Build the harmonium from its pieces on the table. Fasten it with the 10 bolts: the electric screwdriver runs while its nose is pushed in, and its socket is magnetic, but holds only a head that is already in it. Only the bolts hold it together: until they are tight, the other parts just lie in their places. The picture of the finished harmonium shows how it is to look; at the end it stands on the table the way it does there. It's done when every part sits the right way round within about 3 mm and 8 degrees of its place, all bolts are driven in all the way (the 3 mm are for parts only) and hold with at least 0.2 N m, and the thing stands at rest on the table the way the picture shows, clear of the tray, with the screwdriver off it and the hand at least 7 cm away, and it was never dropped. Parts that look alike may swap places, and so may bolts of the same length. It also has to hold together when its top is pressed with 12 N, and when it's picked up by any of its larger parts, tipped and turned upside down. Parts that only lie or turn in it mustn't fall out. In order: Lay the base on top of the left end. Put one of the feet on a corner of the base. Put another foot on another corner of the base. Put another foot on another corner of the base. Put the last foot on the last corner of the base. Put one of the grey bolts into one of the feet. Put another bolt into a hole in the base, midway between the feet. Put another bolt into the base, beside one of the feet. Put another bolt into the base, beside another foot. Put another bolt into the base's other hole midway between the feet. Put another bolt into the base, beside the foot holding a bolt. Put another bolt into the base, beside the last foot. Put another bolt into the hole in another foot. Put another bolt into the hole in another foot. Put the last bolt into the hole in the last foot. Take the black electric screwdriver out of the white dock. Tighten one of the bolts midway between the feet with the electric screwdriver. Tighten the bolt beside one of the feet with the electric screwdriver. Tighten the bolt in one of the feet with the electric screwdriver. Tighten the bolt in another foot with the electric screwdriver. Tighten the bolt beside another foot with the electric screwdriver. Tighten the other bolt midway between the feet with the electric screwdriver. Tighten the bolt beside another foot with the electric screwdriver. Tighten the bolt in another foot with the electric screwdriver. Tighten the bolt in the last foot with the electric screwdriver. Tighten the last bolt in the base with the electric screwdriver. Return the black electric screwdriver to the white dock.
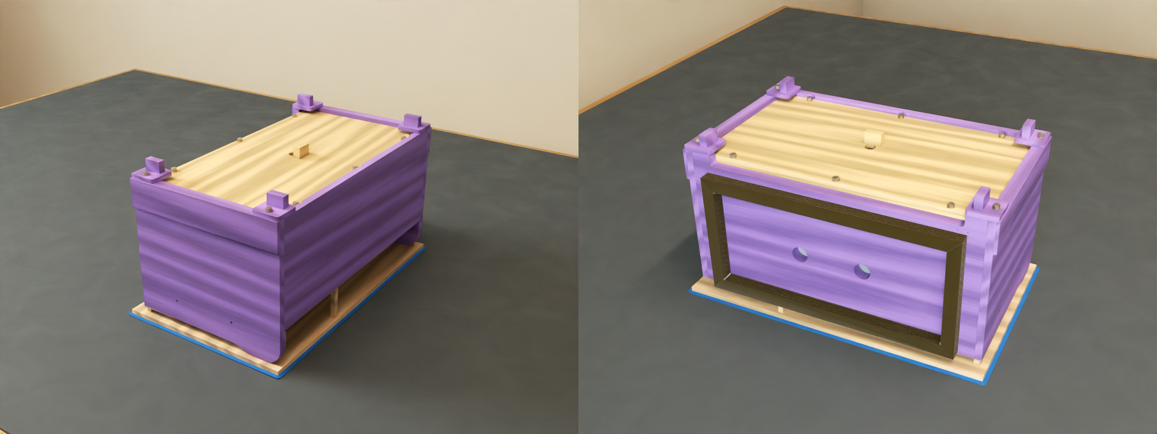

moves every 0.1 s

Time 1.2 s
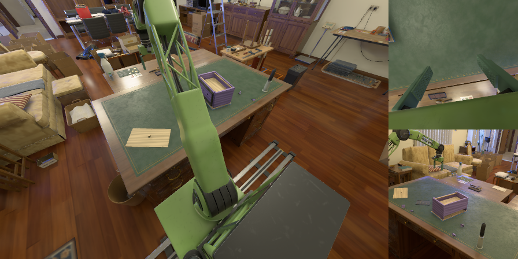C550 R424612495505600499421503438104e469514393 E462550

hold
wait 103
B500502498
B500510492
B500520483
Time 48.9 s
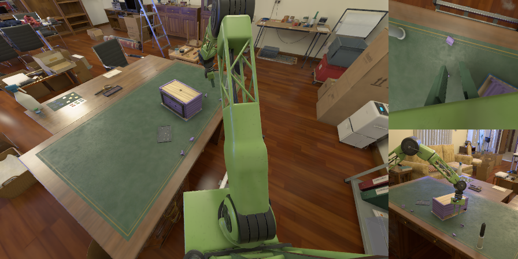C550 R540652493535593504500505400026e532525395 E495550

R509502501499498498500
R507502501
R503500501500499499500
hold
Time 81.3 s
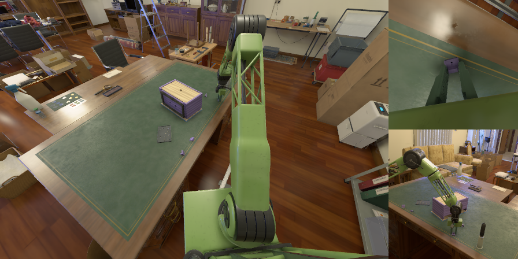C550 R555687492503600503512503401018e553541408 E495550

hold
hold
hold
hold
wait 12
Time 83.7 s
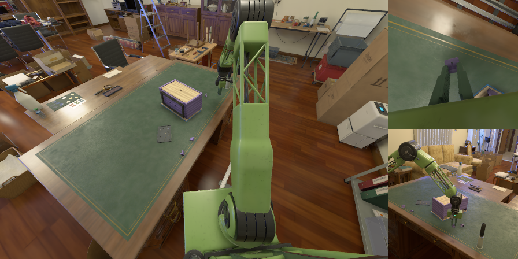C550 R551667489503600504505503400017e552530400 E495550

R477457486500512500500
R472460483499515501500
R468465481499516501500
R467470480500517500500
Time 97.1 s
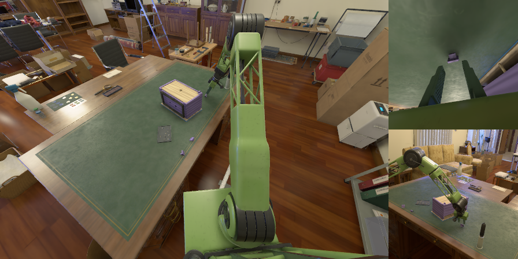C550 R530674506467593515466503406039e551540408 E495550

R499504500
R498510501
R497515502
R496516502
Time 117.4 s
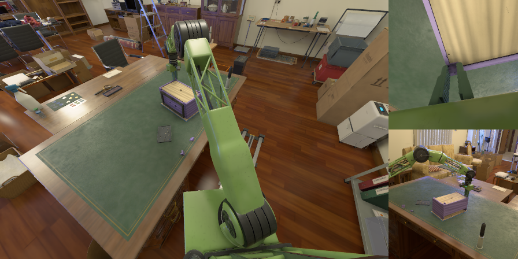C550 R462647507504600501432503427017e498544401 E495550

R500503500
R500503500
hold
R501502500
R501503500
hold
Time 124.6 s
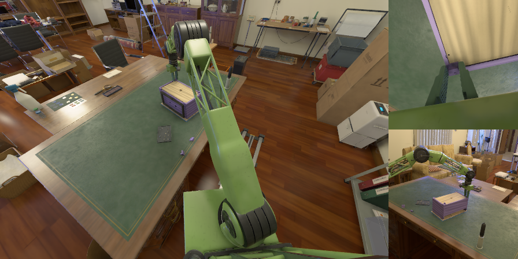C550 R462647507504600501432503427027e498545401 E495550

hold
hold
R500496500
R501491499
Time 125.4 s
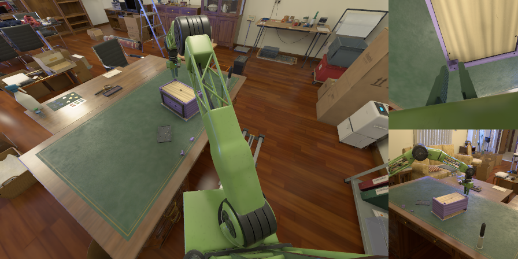C550 R463639505504600500432503427023e499539398 E495550

R523477468497505498500
R528482462496506498500
R530489459495506497500
R531494457495506497500
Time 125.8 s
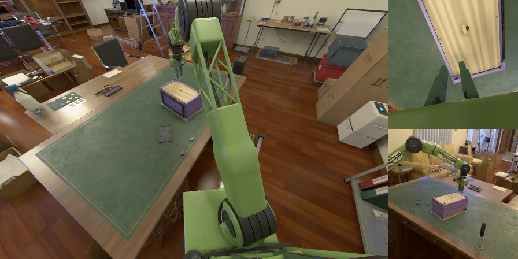C550 R475632490507600495426502433026e506524388 E495550

R532498457495506497500
R533501457496506497500
R532505458496506497500
R531507458495506497500
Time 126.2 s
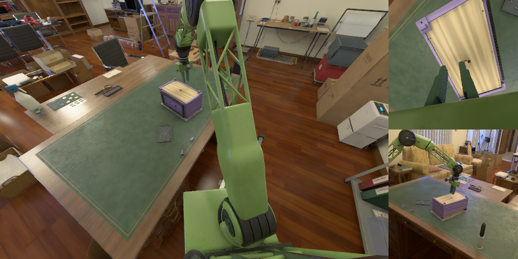C550 R489632471511599489420502440026e513512379 E495550

R532509459495507497500
R531510459495507497500
R531512458495506497500
R531514459495506497500
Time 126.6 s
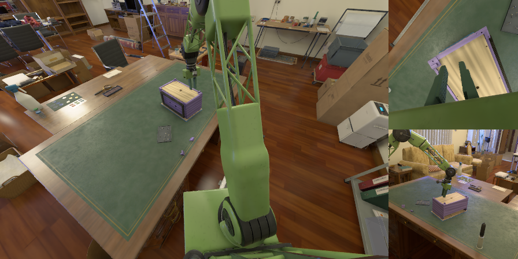C550 R503637453513597481415501447026e519505372 E495550

R531515459496506497500
R530515460496506497500
R529516460496506497500
R529518461495506497500
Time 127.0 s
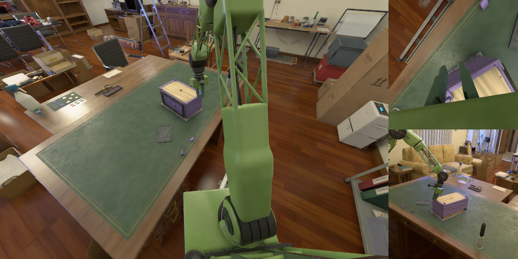C550 R516644435515596475411502455026e525500368 E495550

R527518463496505497500
R524517467497504498500
R518512474497504498500
R512508483
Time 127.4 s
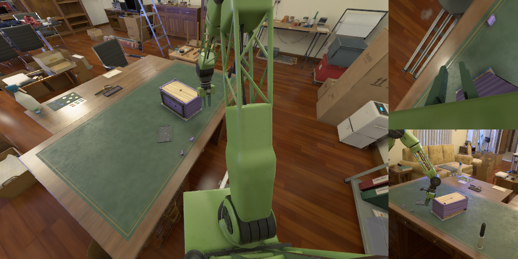C550 R526650422516594470408503461026e529499368 E495550

R508506488498502499500
R508505490
R505504494
hold
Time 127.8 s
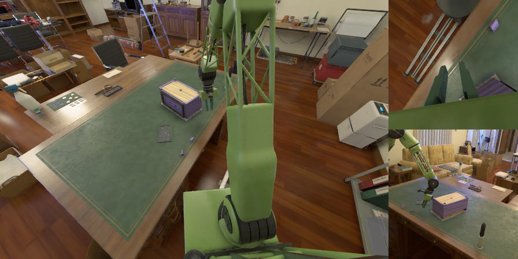C550 R530653417516593467407503463026e531499368 E495550

hold
hold
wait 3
B494503503
B484511510
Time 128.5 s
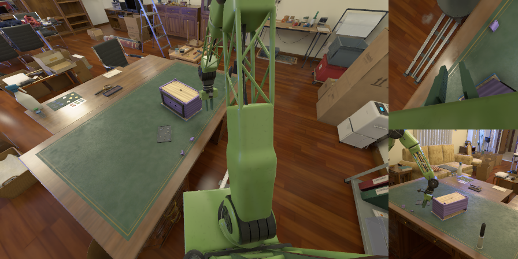C551 R530653417516593467407503463026e530499367 E495550

R500499498 B472520517
B462527523
R501499499 B456533527
B453536529
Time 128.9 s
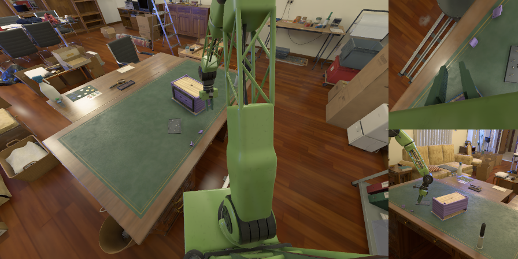C550 R530653417516593467407503463026e531499368 E495550

B453537530
B456536528
B463533525
B472527519
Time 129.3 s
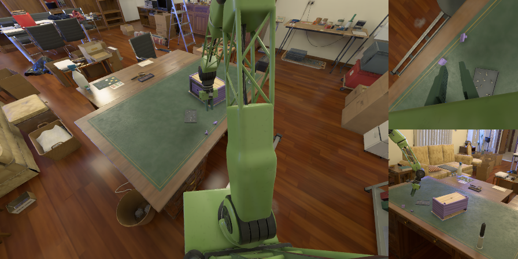C550 R530652417517593467407504463026e531499368 E495550

B482517513
B492507506
hold
hold
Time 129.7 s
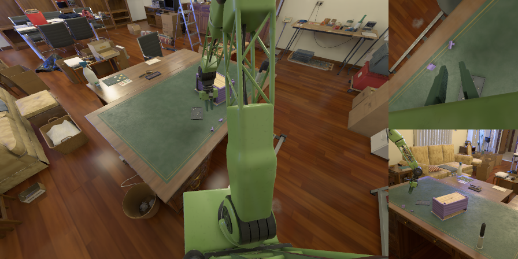C550 R530653417517593467407504463026e531499368 E495550

hold
hold
hold
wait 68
B499502499
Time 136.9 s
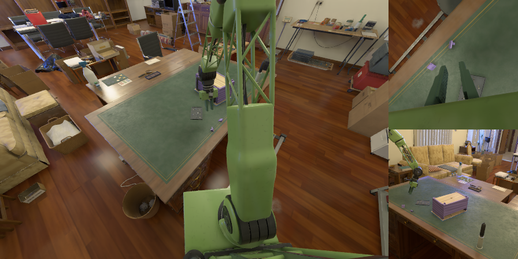C550 R530653417516593467407503463026e531499368 E495550

B492508496
B482517490
B472527484
B464535480
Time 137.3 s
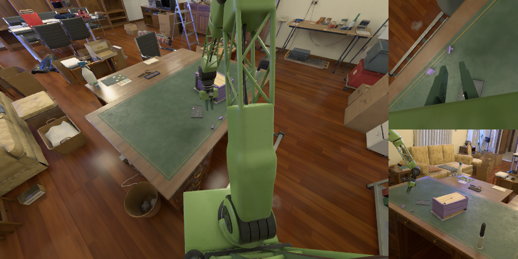C550 R530653416516593467407503463026e531499367 E495550

B459540477
B456541476
B456538476
B459534478
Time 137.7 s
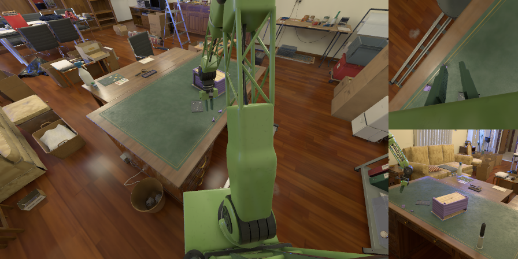C550 R530653417516593467407503463026e530499365 E495550

B465529482
B474521486
B484512492
hold
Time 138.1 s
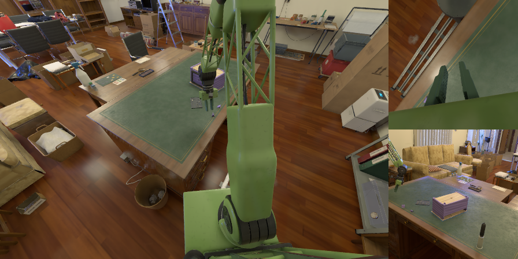C550 R530653417516593467407504463026e531499368 E495550

hold
hold
hold
hold
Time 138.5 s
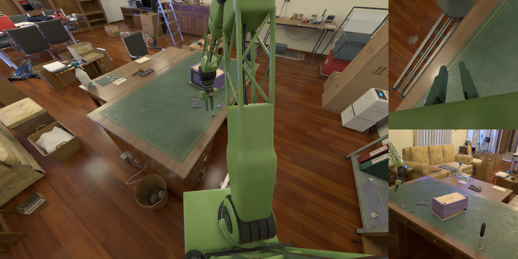C550 R530653417516593467407503463026e531499368 E495550

hold
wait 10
R500501501499498499489
R501504503498495497500
R502508507496489494500
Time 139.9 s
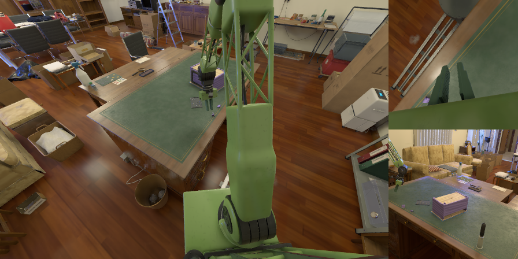C550 R530653417519592466408505460014e530500369 E495550

R504511510494482490500
R504513513493477487500
R504512515492475485500
R505510515491473484500
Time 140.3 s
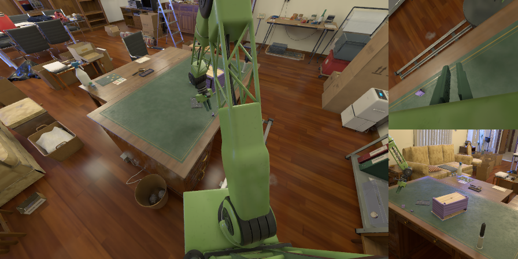C550 R531658422541585467423513437015e519509377 E495550

R505509517491473484500
R505506517491473484500
R504504517491472484500
R503503517491472484500
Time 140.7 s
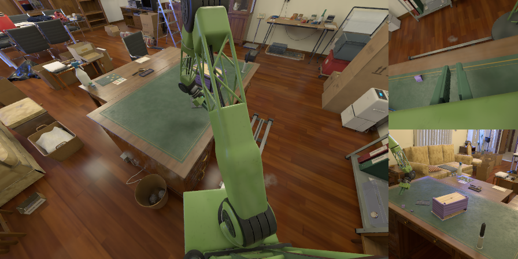C550 R532661431573566482463515408015e507519384 E495550

R503503518491472484500
R503509517491474484500
R503517515493477486500
R501526512494481489500
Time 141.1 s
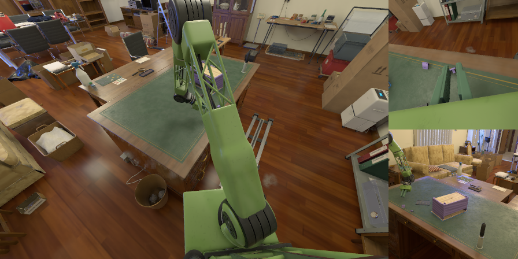C550 R531665437587549502498508400015e496529389 E495550

R501530507496488493500
R501528504498494497500
R500520502500498499500
R500513500
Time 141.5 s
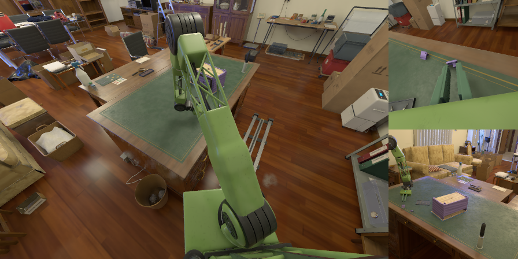C550 R531677440590542513513503401015e491539395 E495550

R500509500
R500505500
hold
R500501500
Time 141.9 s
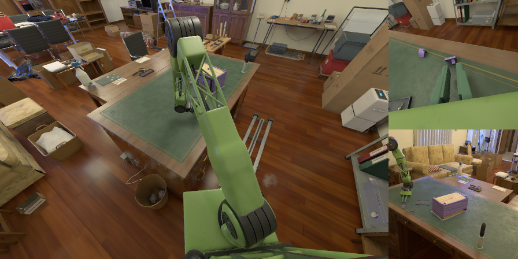C550 R531680440590542514513503401015e491541396 E495550

hold
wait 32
R502501500
R507505501
R511508502
